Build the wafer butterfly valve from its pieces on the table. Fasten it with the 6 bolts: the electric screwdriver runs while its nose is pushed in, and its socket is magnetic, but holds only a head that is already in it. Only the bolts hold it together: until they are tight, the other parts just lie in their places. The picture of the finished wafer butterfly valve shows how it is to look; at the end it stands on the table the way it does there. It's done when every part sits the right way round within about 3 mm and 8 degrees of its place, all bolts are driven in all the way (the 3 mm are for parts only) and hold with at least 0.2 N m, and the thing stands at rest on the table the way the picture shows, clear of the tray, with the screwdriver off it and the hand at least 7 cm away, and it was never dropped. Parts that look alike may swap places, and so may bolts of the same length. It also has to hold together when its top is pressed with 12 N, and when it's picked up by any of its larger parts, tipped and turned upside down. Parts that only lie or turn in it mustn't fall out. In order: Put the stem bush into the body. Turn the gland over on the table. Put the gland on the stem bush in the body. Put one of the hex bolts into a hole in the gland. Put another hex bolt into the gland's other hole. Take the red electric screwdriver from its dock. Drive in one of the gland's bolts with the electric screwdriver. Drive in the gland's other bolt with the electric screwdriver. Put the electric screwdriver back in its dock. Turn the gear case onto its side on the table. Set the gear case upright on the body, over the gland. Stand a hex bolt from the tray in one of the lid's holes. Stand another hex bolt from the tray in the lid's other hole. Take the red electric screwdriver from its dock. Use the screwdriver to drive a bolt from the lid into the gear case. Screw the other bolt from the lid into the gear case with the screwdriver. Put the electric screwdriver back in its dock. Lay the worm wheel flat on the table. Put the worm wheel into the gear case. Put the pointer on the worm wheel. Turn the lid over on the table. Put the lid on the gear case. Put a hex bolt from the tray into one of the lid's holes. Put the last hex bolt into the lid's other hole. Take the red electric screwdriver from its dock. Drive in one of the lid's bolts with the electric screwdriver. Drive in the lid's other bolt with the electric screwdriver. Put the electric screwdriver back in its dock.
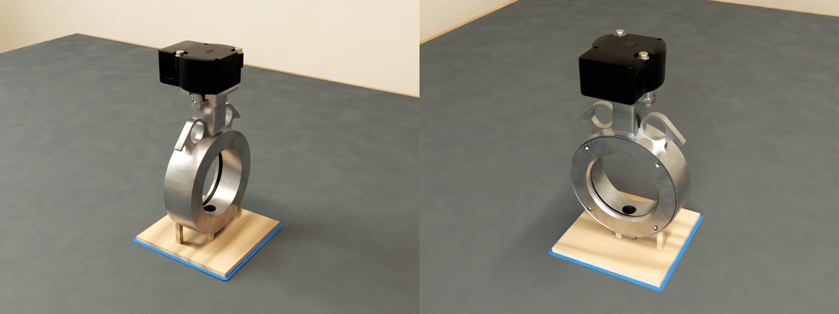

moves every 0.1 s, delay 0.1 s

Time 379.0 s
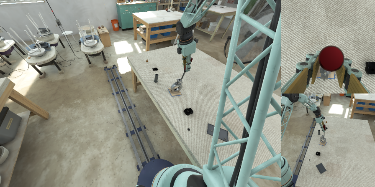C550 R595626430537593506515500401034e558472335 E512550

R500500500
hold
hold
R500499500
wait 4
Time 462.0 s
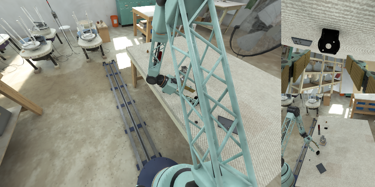C550 R595646369591535478523500597088e524501361 E512550

R501500500
hold
hold
hold
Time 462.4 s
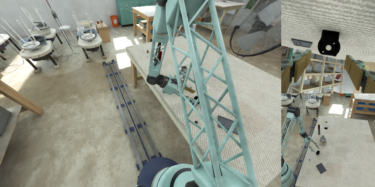C550 R596647369590536478524500597087e525501361 E512550

hold
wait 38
R501503500500500500494
R505508499
R508512498500500500489
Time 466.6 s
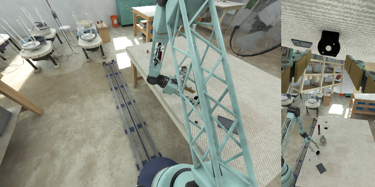C550 R596648369590537478524500597083e525502361 E512550

R509513497
R507511497
R505508498
R504506499
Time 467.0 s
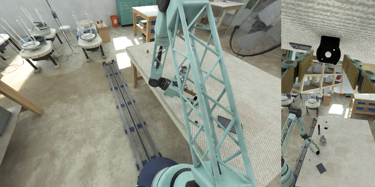C550 R600653367590536477524500597076e527506365 E512550

R504505499
R503504499
R501503499
R501502500
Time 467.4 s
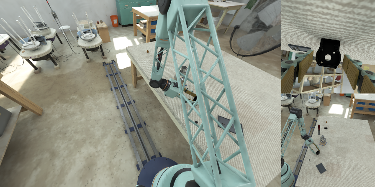C550 R601655367590536478524500597076e528508366 E512550

R501502500
hold
R501501500
hold
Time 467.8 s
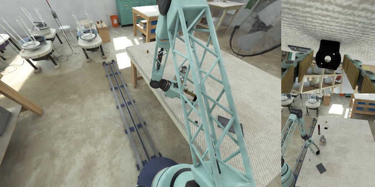C550 R601655367590537478524500597076e529508367 E512550

R501501500
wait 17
R500500500500500500478
hold
hold
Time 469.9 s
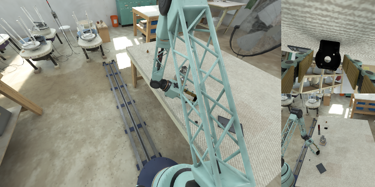C550 R602656367590537478524500597076e529509367 E512550

hold
hold
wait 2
R500500500500500500490
hold
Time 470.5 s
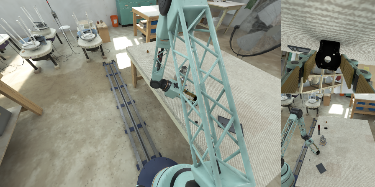C550 R602656367590537478524500597061e529509367 E512550

hold
hold
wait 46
R501494500
R501485500
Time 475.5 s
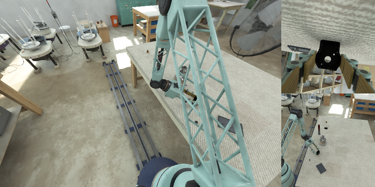C550 R602656367590537478524500597060e529509367 E512550

R500473501501503503500
R501464502502507505500
R502461502502511508500
R502465502503514509500
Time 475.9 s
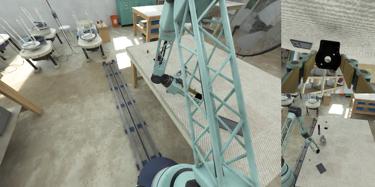C550 R602645367588541475528499596060e532497359 E512550

R503468502504515509500
R503468502505514509500
R503468502506513510500
R502469503506513511500
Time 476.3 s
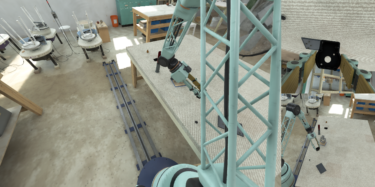C550 R603630368574555461547499588060e544480344 E512550

R502471504507512511500
R502471506507512510500
R501473509508512510500
R499477513509512511500
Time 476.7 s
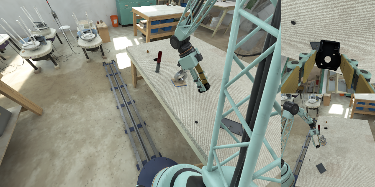C550 R604617370555571456563500578060e554468330 E512550

R498481518509511510500
R498485523510510510500
R497490525511510510500
R496492525512510510500
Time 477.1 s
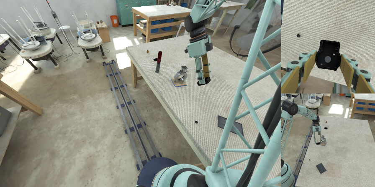C550 R603608378536584459575501566060e562463321 E512550

R495495525513510509500
R495497524513509509500
R495499524514509509500
R495500525515509509500
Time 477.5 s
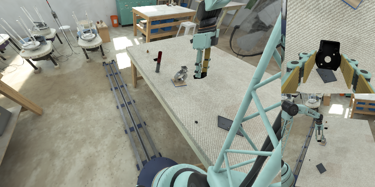C550 R601605388518594470584501554060e567461317 E512550

R494500525515509508500
R494500525516509507500
R494501525516509507500
R495501524516509507500
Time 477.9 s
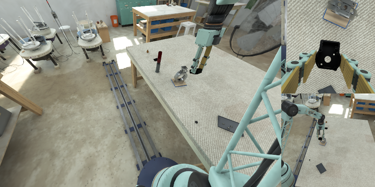C550 R598605399505599489591501542060e570458312 E512550

R495501524516509506500
R494501524517509505500
R493501526517509504500
R492501527517509504500
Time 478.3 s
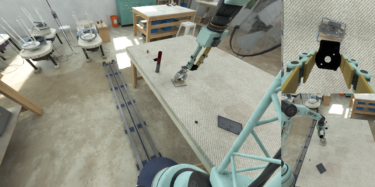C550 R596605410496599511595501530060e572456307 E512550

R491501528514507503500
R492502529511506502500
R493506525507504502500
R495510518504501501500
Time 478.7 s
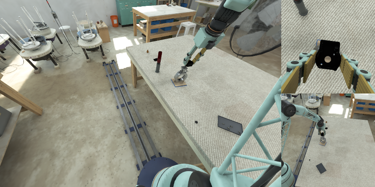C550 R592606423494595530598500519060e571455306 E512550

R497512510
R498512503
R499507500
R500503500501501500500
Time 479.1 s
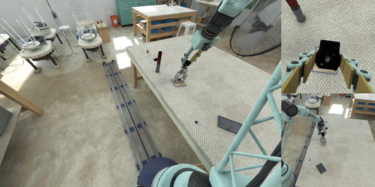C550 R591610428494594533598500518060e572458311 E512550

hold
R500499499500500500500
hold
R500500500
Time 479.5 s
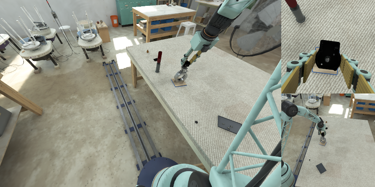C550 R591611428494594534598500517060e572457310 E512550

hold
hold
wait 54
R500502500
R500505500
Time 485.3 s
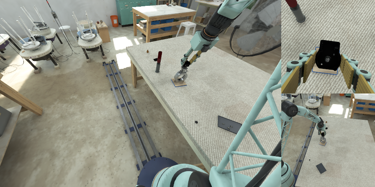C550 R591611428494594534598500517060e572458311 E512550

R500506500
R500505500
R500504499
R500503499
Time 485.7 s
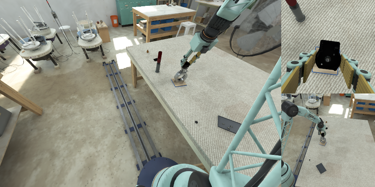C550 R591613428494594534598500517060e572458312 E512550

R500502500
R501502500
R501502500
hold
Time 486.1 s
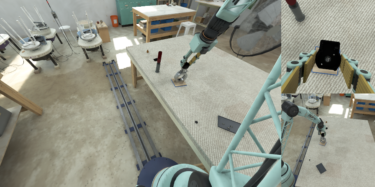C550 R591614428494594534598500517060e572459312 E512550

R500501500
R500501500
R500501500
hold
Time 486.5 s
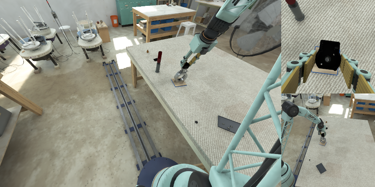C550 R591615428494594534598500517060e573459313 E512550

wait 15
R500501500
hold
R500501500
R500501500
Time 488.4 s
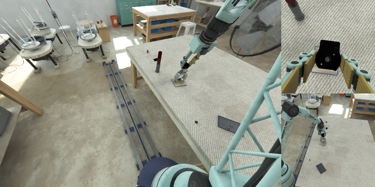C550 R591616428494594534598500517060e573459313 E512550

R500502500
hold
R500501500
R500501500
R500502500
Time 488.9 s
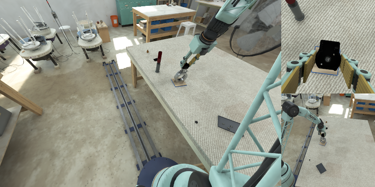C550 R591616428494594534598500517060e573459313 E512550

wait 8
R500502500500500500515
hold
hold
hold
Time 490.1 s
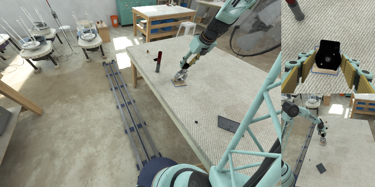C550 R591617428494594534598500517073e573459313 E512550

hold
hold
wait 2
R500498500
R500493499
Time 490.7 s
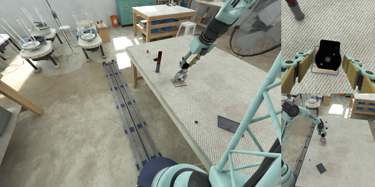C550 R591617428494594534598500517076e573459314 E512550

R500487498
R500483496
R500484496
R500488498
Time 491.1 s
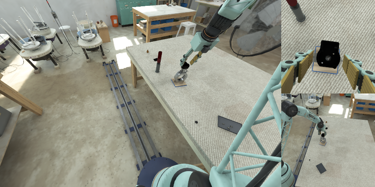C550 R591611426494594534598500517076e572457310 E512550

R500494500
R500498500
hold
hold
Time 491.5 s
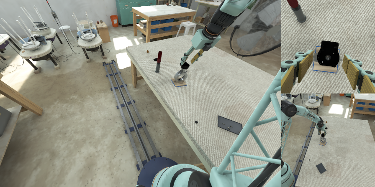C550 R591608426494594534598500517076e571456308 E512550

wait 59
R500498500
R500492500
R500488501
R500489501
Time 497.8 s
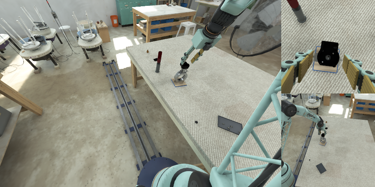C550 R591607426494594534598500517076e571456307 E512550

R499494500
R499497499
R500499500
hold
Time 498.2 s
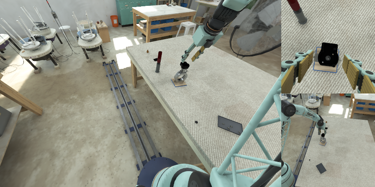C550 R591603426494594534598500517076e571455306 E512550

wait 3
B501501499
B506504496
B514510489
B523517482
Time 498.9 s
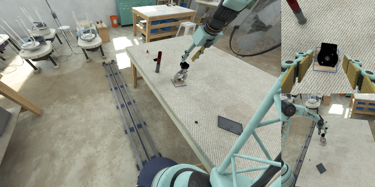C550 R591603426494594534598500517076e571455306 E512550

B531523476
B538529471
B543534467
B546539463
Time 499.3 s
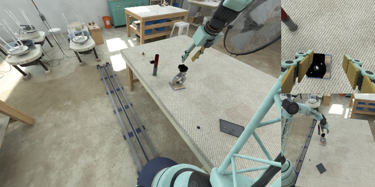C550 R591603426494594535598500517076e571455306 E512550

B547542461
B548545459
B546546459
B543546461
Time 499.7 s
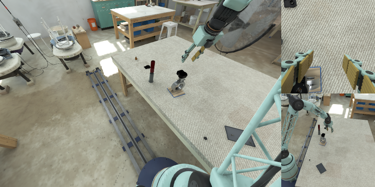C550 R591603426493594534598501518076e571455306 E512550

B539545464
B535542467
B529536471
B522530476
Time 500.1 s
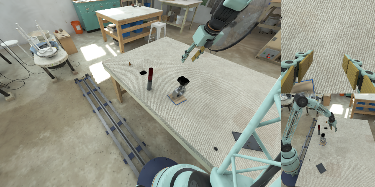C550 R591603426493594534598501518076e571455306 E512550

B516522482
B510514489
hold
hold
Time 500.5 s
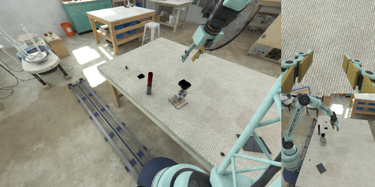C550 R591604426493594534598501518076e571455305 E512550

hold
hold
hold
hold
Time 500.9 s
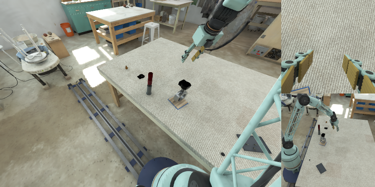C550 R591603426494594534598500517076e571455306 E512550

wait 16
R501500499
R504498494
R508497487500500500503
R515500477498500500503
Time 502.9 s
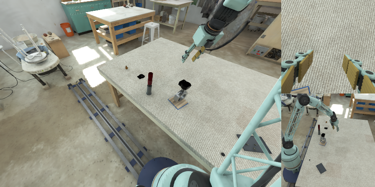C550 R591603426494594534598500517076e571454305 E512550

R521506470496500499493
R525512465492500499500
R525513463489499499497
R526514462486499498500
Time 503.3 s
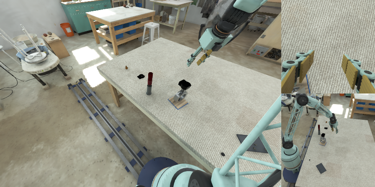C550 R600605413494595529598500518072e574453300 E512550

R526514461483499497497
R526514463481499496500
R527514463481499496496
R527513462481500496500
